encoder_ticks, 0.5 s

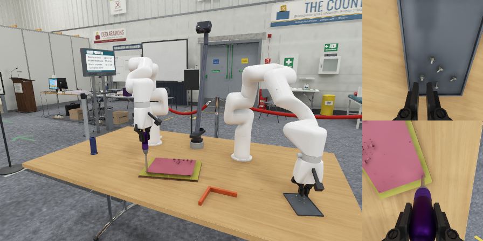R joints 19 11 10 105 -1 65 -56, 515 -73 221, -1 2 -100, 100 -7 -2, 31. L joints -29 21 -15 123 4 42 -25, 399 658 43, -10 -4 -99, 37 -93 0, 11. Camera 1371 569 547, -87 -44 -23, -45 89 -1
2270,2169,2164,3245,2041,2782,1411,31,1718,2289,1883,3445,2098,2529,1763,11

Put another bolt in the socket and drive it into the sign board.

2270,2169,2164,3245,2040,2782,1411,0,1709,2305,1892,3441,2096,2518,1720,11
